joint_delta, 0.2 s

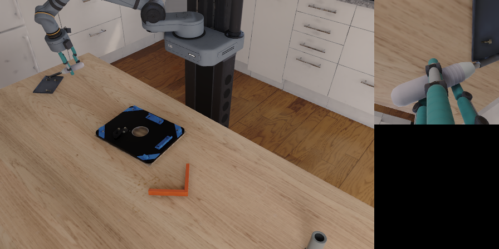R joints 42 0 57 74 -31 69 -124, 447 -421 822, -24 -3 -97, 91 -34 -21, 45. Torso joints 731. Base. Camera 1132 963 1651, -57 -52 -64, -67 74 0

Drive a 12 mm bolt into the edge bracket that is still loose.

R501499507482498511493486
